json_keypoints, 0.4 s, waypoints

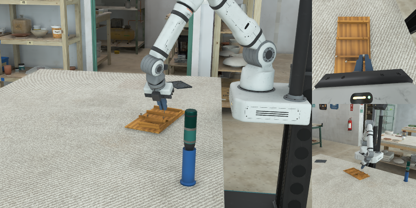R 456 192 842, -15 -48 -87, -97 23 5, 6. Base. Camera 301 1738 1335, 11 -95 -30, -99 -12 1
{"arm": {"points": [474.5, 248.9, 945.7, 468.8, 188.6, 841.2, 443.5, 194.6, 842.4]}, "base": [0.0, 0.0, 0.000]}

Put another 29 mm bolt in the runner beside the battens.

{"arm": {"points": [472.8, 273.9, 933.5, 465.1, 211.4, 830.9, 446.0, 217.4, 830.6]}, "base": [-0.1, 0.0, 0.000]}
